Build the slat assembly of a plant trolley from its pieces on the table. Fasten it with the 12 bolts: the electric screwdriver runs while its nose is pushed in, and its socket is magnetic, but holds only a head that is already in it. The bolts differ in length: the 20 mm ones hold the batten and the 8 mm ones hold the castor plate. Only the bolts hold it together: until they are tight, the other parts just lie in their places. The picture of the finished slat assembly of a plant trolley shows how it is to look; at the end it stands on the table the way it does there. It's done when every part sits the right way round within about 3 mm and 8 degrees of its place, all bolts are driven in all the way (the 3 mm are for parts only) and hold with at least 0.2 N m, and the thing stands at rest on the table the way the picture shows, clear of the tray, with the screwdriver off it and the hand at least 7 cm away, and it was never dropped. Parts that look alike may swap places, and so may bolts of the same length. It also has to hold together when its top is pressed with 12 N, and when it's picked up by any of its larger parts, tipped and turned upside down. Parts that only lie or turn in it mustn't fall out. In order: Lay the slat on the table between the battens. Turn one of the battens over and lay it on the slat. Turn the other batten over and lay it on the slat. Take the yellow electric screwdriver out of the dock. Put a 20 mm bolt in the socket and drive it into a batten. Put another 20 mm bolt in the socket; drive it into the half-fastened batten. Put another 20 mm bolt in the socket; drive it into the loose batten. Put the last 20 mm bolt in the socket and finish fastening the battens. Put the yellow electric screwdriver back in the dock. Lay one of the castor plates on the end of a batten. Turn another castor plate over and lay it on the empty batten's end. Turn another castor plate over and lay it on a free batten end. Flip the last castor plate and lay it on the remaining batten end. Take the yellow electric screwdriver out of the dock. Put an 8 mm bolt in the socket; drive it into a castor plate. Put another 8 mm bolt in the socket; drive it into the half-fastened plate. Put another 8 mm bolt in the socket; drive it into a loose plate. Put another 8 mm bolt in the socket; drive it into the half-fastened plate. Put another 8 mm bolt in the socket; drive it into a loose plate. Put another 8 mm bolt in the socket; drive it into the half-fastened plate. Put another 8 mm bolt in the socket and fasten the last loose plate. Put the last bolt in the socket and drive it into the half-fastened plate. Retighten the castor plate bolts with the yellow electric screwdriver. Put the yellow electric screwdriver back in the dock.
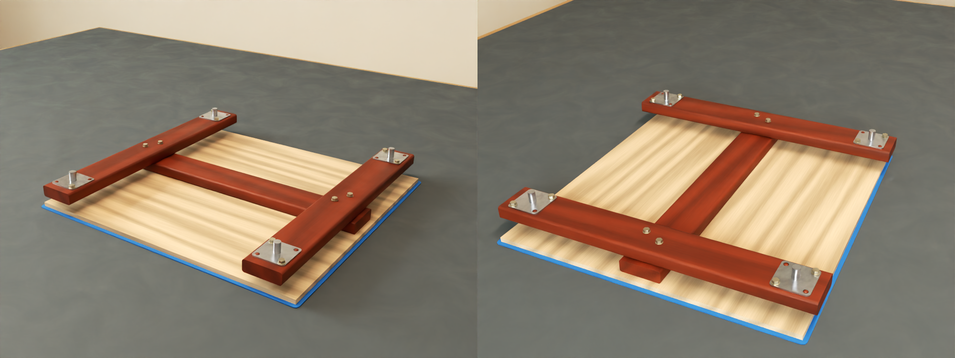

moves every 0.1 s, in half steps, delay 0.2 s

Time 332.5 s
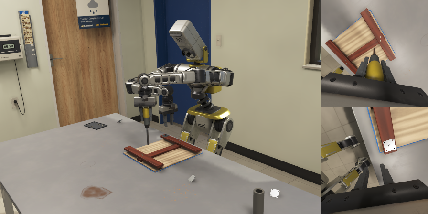C517 R501676730500600501415501447034e446622776 L472643659500600498401500517034e542592678

R431498565500568500504
R429496566501572502500
R429496566501572502503
R428496567500572500500
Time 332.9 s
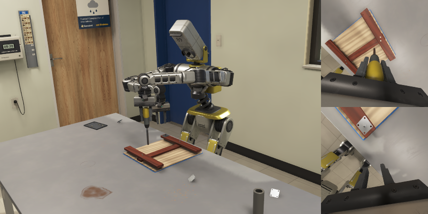C517 R489676742501600500401501488038e439622795 L472643659500600499401500517034e542592678

R426496569500572500503
R429498569501572502500
R431500568501570502500
R429498566500572500500
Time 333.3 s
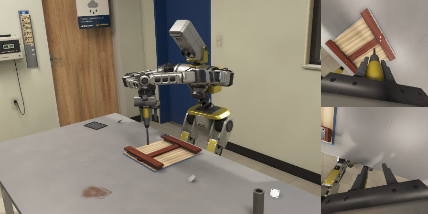C517 R473675756501600499409501541044e438620819 L472643659500600498401500517034e542592678

R425498564500572500505
R424498565501572502500
R427498570500570500500
R427498570500570500500
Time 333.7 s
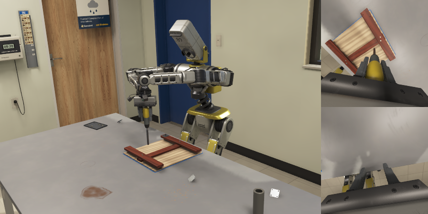C517 R458675770500600499442501582049e443615841 L472643659500600498401500517034e542592678

R426498569500572500505
R427500566501572502500
R427500566501572502500
R428498565500572500500
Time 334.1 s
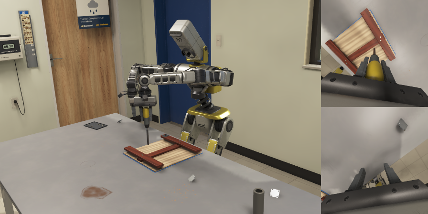C517 R442675785500600499492501600054e452609856 L472643659500600498401500517034e542592678

R430498563500570500504
R435508560500564500500
R442520552500556500500
R462526533501536502500
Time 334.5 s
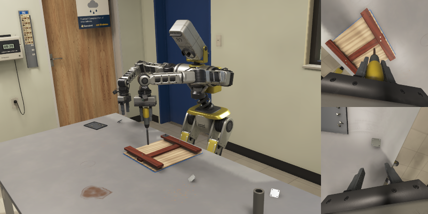C517 R427674799500600500543500590058e458605863 L472643659500600498401500517034e542592678

R485526513501516502500
R498520501
hold
hold
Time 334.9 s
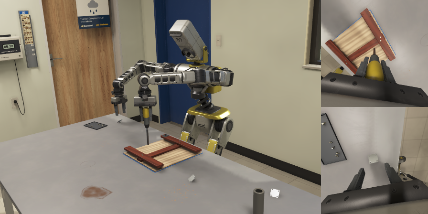C517 R418679806500600500567500574058e458605864 L472643659500600498401500517034e542592678

hold
hold
hold
hold
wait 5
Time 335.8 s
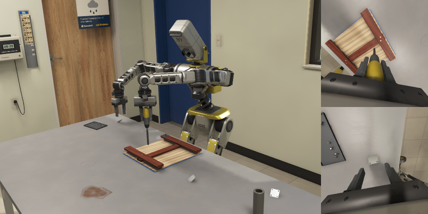C517 R418680806499600500567500574058e458605863 L472643659500600498401500517034e542592678

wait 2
R500500500500500500495
R498506501
R494518505500500500489
R490530507
R489540508500500497500
R492542506
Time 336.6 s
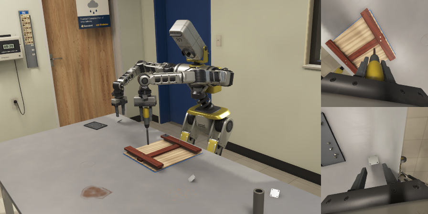C517 R418681806499600500567500574045e458606863 L472643659500600498401500517034e542592678

R495536504
R500528503
R501524502
R500516500
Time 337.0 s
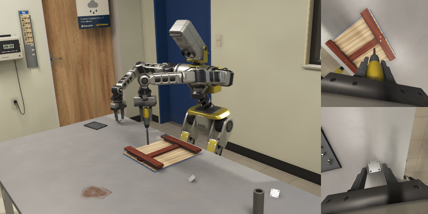C517 R416690808501600500567499574045e456607861 L472643659500600498401500517034e542592678

R500506500
hold
R500500500498500501460
R500500500498500501460
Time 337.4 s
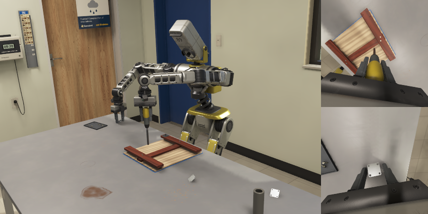C517 R416694808501600500567499574045e455608860 L472643659500600498401500517034e542592678

R500500500500500500464
hold
hold
hold
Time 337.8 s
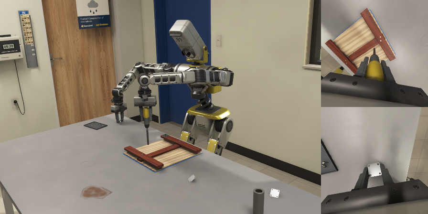C517 R416694808500600500567500574033e455608860 L472643659500600498401500517034e542592678

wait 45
R500494500
R500484500
R500472500
R502462499
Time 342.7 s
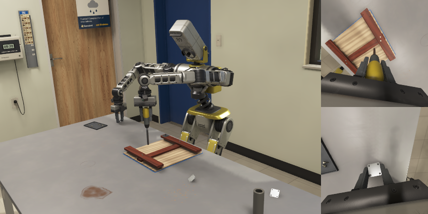C517 R416693808501600500567500574033e455608860 L472643659500600498401500517034e542592678

R502458499
R500454500
R500454500
R500452500
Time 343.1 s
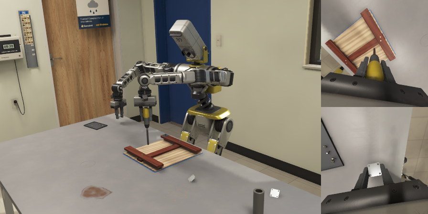C517 R416685808500600500567500574033e457606862 L472643659500600498401500517034e542592678

R500458500e507502507
R501468502
R501482502
hold
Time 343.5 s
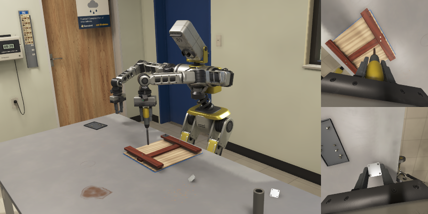C517 R416676807500600500567500574033e458605864 L472643659500600498401500516034e542592678

hold
hold
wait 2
B500500502
R498500494 L505498496 B500500507
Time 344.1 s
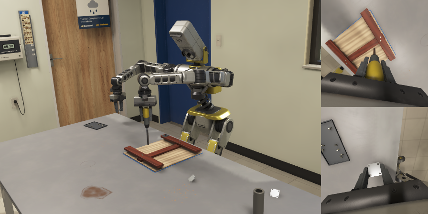C517 R416674808501600500567500574033e459605864 L472643659500600498401500517034e542592678

R497500485500496500500 L515498489500496500500 B500500515
R494498472500494500500 L524498482500494500500 B500500525
R495498462501492502500 L532498479500492500500 B499500534
R498500460501492502500 L536498479500492500500 B499500542
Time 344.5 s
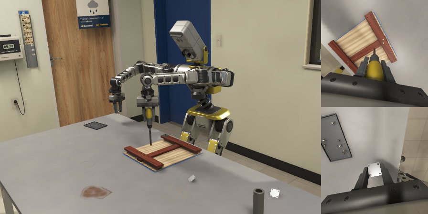C517 R415674801501600500563500577033e456606861 L477643655500600498401500512034e545592677

R499500461500492500500 L537498480500492500500 B499500549
R500500463500494500500 L535498484500494500500 B499500556
R501500464500494500500 L532498486500494500500 B499500562
R504498468498494501500 L532496489500494500500 B499500568
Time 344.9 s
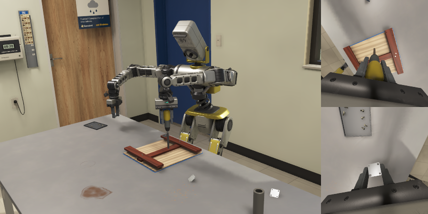C517 R414674778500600500550500586033e444609843 L499643644500600498400500496034e565591672

R503498470498494501500 L529498492500494500500 B499500573
R506500474500494500500 L528498494502494499500 B499500578
R506500478500494500500 L525498497 B499500581
R505500484 L519498499500496500500 B499500583
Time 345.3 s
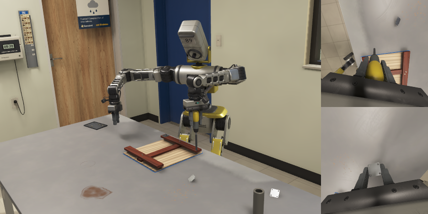C517 R420674738500600500525500597033e432611814 L539643633501600498405500469034e594590675

R505500489 L513498501 B498500583
R504500495500498500500 L507498503500498500500 B498500583
R503498498 B499500583
R500498500 L500498500 B499499582
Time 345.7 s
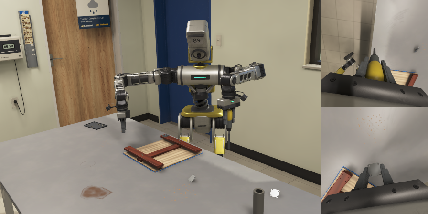C517 R435674707500600500501500600033e428613779 L575643633501600499415500447034e623590687

R497500502 L496498498 B499500579
R493500507500502500500 L492496499500502500500 B498500575
R491500511500504500500 L488496497500504500500 B499500570
R488500514500504500500 L483498493500504500500 B499500565
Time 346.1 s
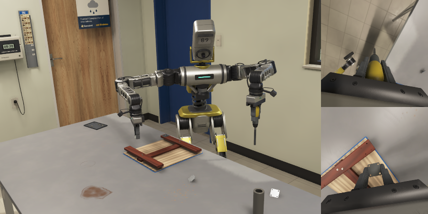C517 R456674680500600501476500597033e433613747 L610643642501600500431501428034e643590706

R483500515500504500500 L476498490500504500500 B499500559
R479500515500504500500 L476500488500504500500 B499500553
R476500518499506498500 L475498486500506500500 B499500545
R474502519499506498500 L471498484499506498500 B500500537
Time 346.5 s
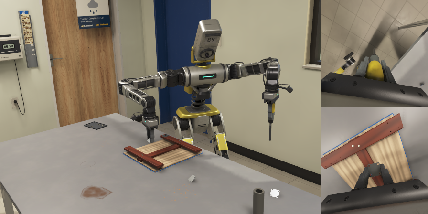C517 R477674663500600501459499591033e441612727 L635643654501600500445500416034e654591722

R470500520500508500500 L467498482499508498500 B500500529
R465500520500508500500 L468498479500508500500 B500500520
R466500522500508500500 L465498479500508500500 B499500511
R466500522500508500500 L465498479500508500500 B502500505
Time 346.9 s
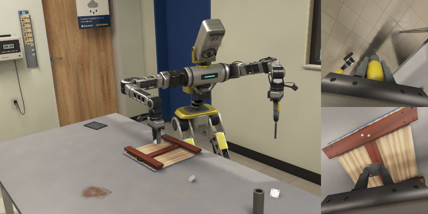C517 R484674659500600500454500589033e445609719 L643643658502600499450500414034e655591730

R473500517500506500500 L473498483 B511500507
R489500505 B524500514
R511500492501498502500 L511502502500498500500 B537501523
R524500482501494502500 L527502513500496500500 B547501530
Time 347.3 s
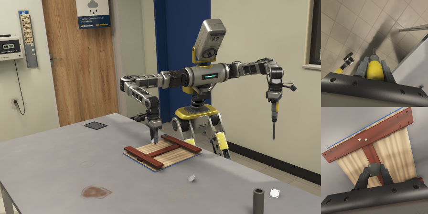C517 R481674658501600500456501590033e444606721 L640642654502600499448500415034e650592726

R529500482500494500500 L527500517500494500500 B556502535
R524500485500494500500 L522498516500494500500 B562502538
R517500490 L515498511501496502500 B565502540
R512500493500498500500 L511498509501496502500 B564502540
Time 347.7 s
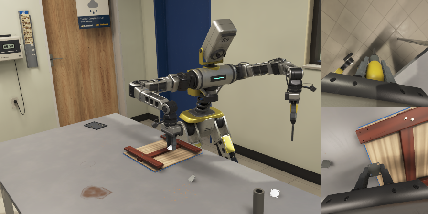C517 R507674630500600500445500584033e459608691 L664643646502600499459500409034e665592720

L504498505500498500500 B560502538
R498500501 L498498501 B554502534
R489498505500502500500 L492498496500502500500 B546502529
R481500509500504500500 L486496488500504500500 B536501522
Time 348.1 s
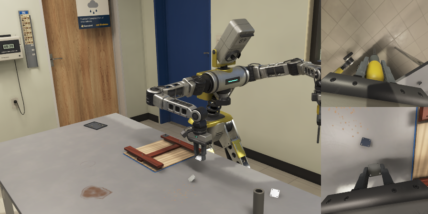C517 R535674603500600501436500577033e484609653 L690643637501600500470500404034e686591710

R475500510500504500500 L483496483500506500500 B523500515
R469500512499506498500 L476496478499508498500 B510500506
R465498513499508498500 L472496476499508498500 B502500498
R462498513500508500500 L471496474500506500500 B501500490
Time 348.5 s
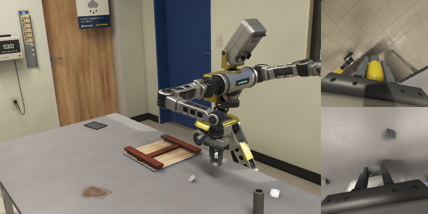C517 R551674588500600501432499574033e498608636 L704643629501600500474501403034e695592701

R464500511500506500500 L473498473500506500500 B503500484
R467500512500506500500 L476500473500508500500 B505500477
R468500514500508500500 L475498476499508498500 B506500470
R469500512500508500500 L474498477500506500500 B507500463
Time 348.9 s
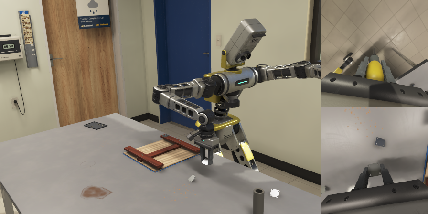C517 R539674591500600500439500579033e493604642 L695643619501600500466500406034e689593693

R471500514500506500500e488494524 L474498477500506500500 B509500456
R472500516500506500500 L475498479500506500500 B510499450
R473500514500506500500 L474498482499506498500 B511499444
R475500516500506500500 L474498484499506498500 B512499439
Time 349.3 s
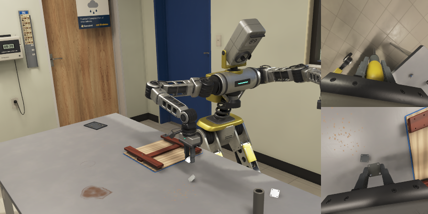C517 R520674599500600500453500588033e484602656 L678643601501600500451500413034e678594676

R480500517500504500500 L476498488500506500500 B512499434
R482500516500504500500 L480498490500504500500 B513499430
R483500515502504499500 L417518508506532495500 B514499426
R486500515502504499500 L387530528512546493500 B515499423
